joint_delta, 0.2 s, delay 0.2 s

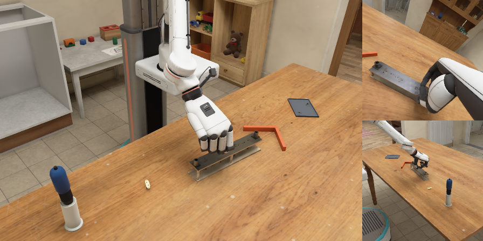R joints 40 27 107 -113 -35 111, 597 -297 67, 2 14 -99, 99 -14 0, 0, tips 25 56 154, 26 76 157, 9 62 97, -15 59 86, -30 57 78. Torso joints 448. Base. Camera 1113 -949 717, -61 58 -55, 68 73 1

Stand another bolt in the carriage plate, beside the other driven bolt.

R500501498499495499501t500502499i500499499m500500501r500500500l500500500 B500500500
